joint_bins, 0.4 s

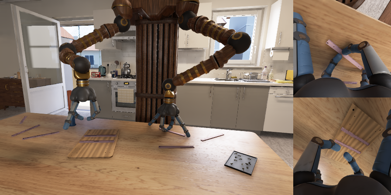R joints 54 62 -105 98 60 -81 -40, 631 -248 118, 0 0 -100, 0 100 0, 20, tips 0 -20 163, 146 0 157, 0 20 162, -145 0 158. L joints 44 69 -141 116 43 -60 69, 394 159 4, 0 0 -100, -90 44 0, 7, tips 0 13 163, 137 0 165, 0 -14 163, -137 0 165. Torso joints 491. Base. Camera 1362 241 408, -96 -21 -20, -22 98 1

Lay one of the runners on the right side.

128 128 128 128 128 128 128 27 128 128 128 128 128 128 128 128 128 128 128 128 129 131 131 134 130 125 129 0 128 127 127 124 128 131 128 128 128 130 128 129 128 128 128 128
